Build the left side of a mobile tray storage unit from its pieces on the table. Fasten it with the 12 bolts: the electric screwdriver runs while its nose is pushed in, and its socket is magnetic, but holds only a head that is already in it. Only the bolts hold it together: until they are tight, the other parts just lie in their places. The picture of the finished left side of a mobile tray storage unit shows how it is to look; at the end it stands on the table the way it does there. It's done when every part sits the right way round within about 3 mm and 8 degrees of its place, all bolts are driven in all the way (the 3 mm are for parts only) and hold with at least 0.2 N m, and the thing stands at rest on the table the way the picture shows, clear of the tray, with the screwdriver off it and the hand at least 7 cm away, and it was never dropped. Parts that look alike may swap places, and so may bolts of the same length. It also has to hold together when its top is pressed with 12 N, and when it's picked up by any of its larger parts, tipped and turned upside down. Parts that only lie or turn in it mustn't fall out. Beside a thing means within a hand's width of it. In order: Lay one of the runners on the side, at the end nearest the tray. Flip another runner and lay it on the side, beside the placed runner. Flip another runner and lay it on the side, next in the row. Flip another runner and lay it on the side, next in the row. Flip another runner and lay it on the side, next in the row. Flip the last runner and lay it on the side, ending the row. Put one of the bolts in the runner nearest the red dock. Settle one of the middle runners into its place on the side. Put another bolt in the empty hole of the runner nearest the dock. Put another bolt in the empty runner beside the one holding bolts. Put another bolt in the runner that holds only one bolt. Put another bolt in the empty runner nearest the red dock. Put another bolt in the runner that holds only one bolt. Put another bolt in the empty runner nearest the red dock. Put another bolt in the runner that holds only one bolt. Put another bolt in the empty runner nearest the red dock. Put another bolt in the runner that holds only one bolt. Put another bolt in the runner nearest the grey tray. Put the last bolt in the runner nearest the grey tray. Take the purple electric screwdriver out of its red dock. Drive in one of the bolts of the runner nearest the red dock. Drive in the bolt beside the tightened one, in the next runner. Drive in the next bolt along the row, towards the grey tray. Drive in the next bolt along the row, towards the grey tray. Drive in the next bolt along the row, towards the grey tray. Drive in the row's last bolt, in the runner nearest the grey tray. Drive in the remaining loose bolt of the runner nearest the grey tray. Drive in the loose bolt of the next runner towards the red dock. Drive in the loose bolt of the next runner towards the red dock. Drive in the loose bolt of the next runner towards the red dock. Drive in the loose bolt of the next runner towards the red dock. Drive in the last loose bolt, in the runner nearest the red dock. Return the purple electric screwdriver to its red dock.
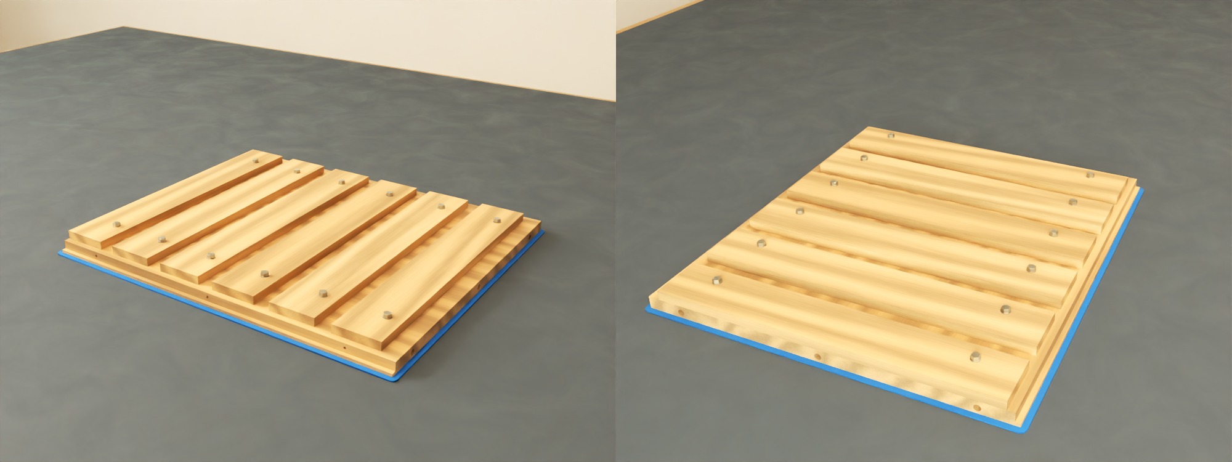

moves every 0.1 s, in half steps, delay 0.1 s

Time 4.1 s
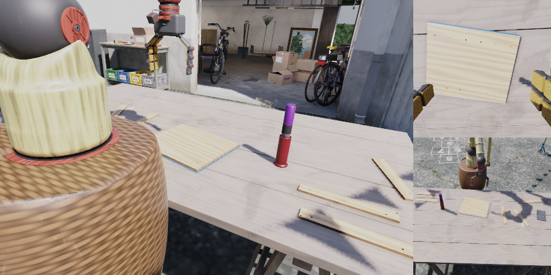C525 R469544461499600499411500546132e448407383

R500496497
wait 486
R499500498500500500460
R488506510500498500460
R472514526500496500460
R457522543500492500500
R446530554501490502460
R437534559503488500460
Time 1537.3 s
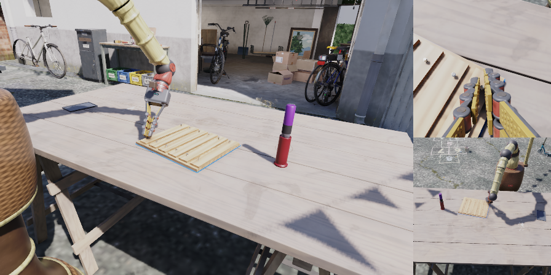C525 R445602468482578440402489516006e403471462

hold
hold
hold
hold
hold
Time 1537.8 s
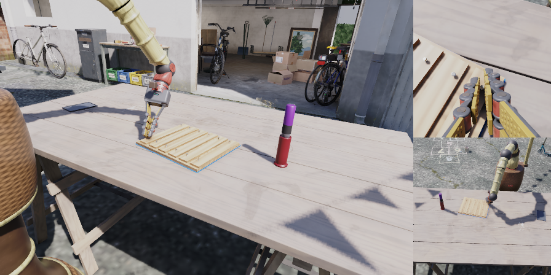C525 R445603468482578440402489516006e403471463

hold
hold
hold
hold
hold
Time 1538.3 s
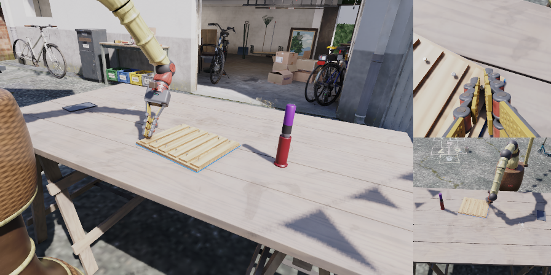C525 R445603468482578439402489516006e403471463

hold
hold
hold
hold
hold
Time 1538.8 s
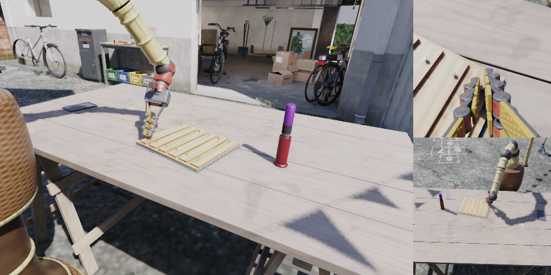C525 R445603468482578439402489516006e403471463

hold
hold
hold
hold
hold
hold
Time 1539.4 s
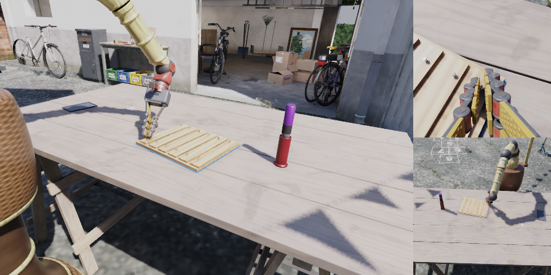C525 R445603468482578439402489516006e403471463

R496498498500500500514
R496498498500500500504
hold
hold
hold
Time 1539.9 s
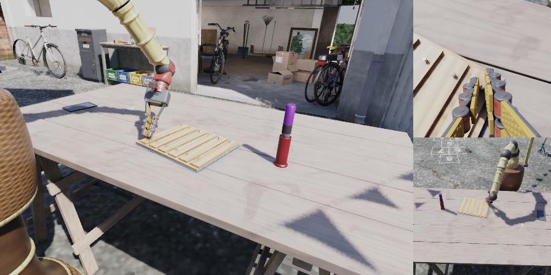C525 R445603468482578440402489516008e403471463

hold
hold
hold
hold
hold
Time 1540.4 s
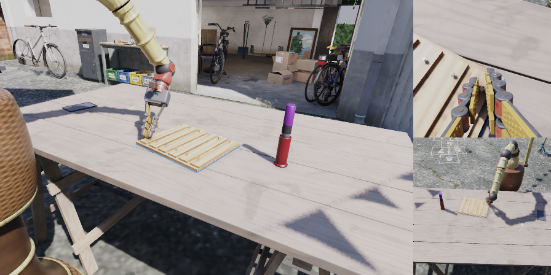C525 R445603468482577439402489516010e403471463

hold
hold
hold
hold
hold
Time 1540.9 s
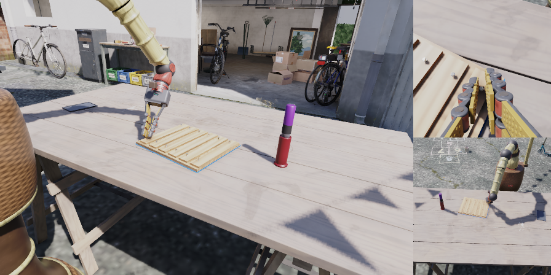C525 R445603468482577439402489516010e403471463

hold
hold
hold
hold
hold
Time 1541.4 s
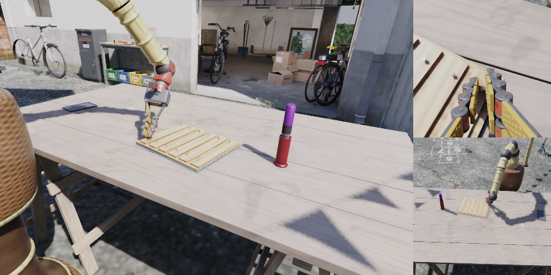C525 R445603468482577439402489516010e403471463

hold
hold
hold
hold
hold
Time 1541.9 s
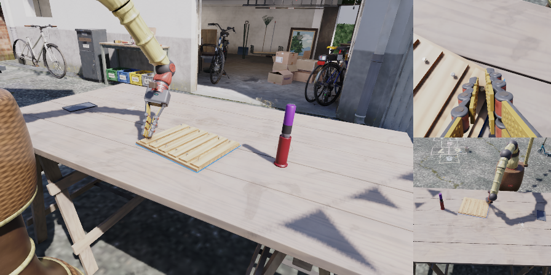C525 R445603468482577439402489516010e403471463

hold
hold
hold
hold
hold
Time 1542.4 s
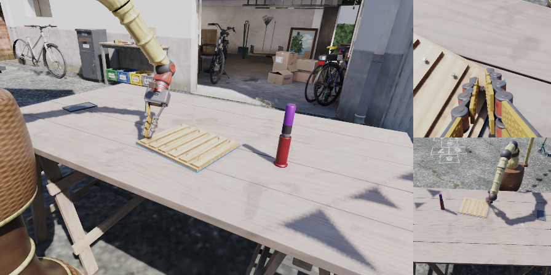C525 R445603468482577439402489516010e403471463

hold
hold
hold
hold
hold
